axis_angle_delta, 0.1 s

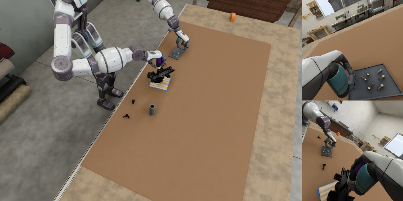R 666 -140 951, 19 17 -97, 65 72 25, 25, tips 21 37 152, 33 82 154, 10 83 153. L 711 297 777, 0 -18 -98, -100 -9 1, 0, tips 24 -50 132, 28 -68 134, 9 -56 79. Base. Camera 1089 -1178 2033, -25 54 -80, 91 42 0

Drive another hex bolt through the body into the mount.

right position: 0.0 0.0 -0.4; rotation: 0.70 0.69 -0.16 0.4; gripper: 1.0; thumb: 0.6 2.3 -0.7; index: -0.1 -1.0 -0.3; middle: 0.0 -1.1 -0.4
left position: 0.0 0.0 -0.1; thumb: 0.1 -0.7 -0.3; index: 0.1 0.7 -0.4; middle: 0.0 0.1 0.1
base: 0.0 0.0 0.0
